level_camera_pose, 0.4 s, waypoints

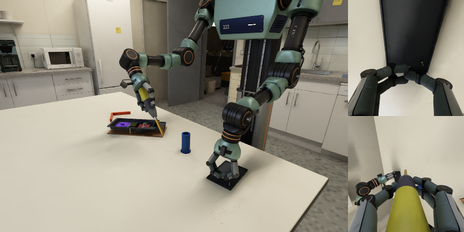R -98 235 751, 42 75 -51, -47 67 58, 28, tips 0 -24 145, 12 21 146, -12 21 146. L 161 439 556, -16 98 -6, 75 9 -66, 0, tips 0 5 128, 12 -4 129, -12 -2 129. Base. Camera 1221, 0 35 94, 100 0 0
R475559438542575449453567558028t500500500i500500500m500500500 L540610389484598494575509434000t500500500i500500500m500500500 B500500500

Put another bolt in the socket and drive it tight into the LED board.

R475558438542575449453566558013t500524490i500479493m500483494 L540608389484598494575509434000t500491494i500508496m500505497
